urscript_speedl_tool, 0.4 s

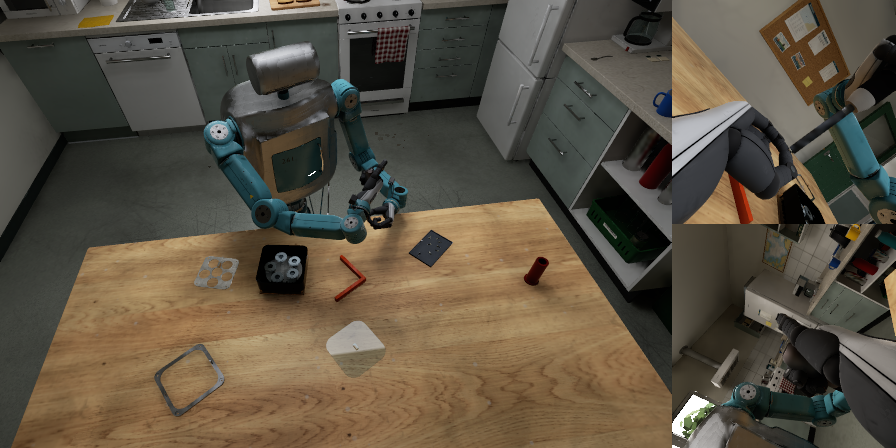R 60 785 948, -35 -30 89, 92 9 39, 0, tips 66 95 79, 21 30 69, 5 31 60. L 77 985 893, -91 -18 -38, -39 5 92, 0, tips 18 -41 106, 19 -53 108, 7 -45 63. Base. Camera 1902, -2 75 67, 100 3 0

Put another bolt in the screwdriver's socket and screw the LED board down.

speedl(in_tool([0.000, 0.000, 0.000, 0.00, 0.00, 0.00]), a=5) # right
rq_move(255) # right
set_thumb([0.000, 0.000, 0.000]) # right
set_index([0.000, 0.000, 0.000]) # right
set_middle([0.000, 0.000, 0.000]) # right
speedl(in_tool([0.002, 0.006, -0.002, 0.00, 0.00, 0.00]), a=5) # left
rq_move(255) # left
set_thumb([0.000, 0.000, 0.000]) # left
set_index([0.000, 0.000, 0.000]) # left
set_middle([0.000, 0.000, 0.000]) # left
set_base([0.000, 0.000, 0.000])
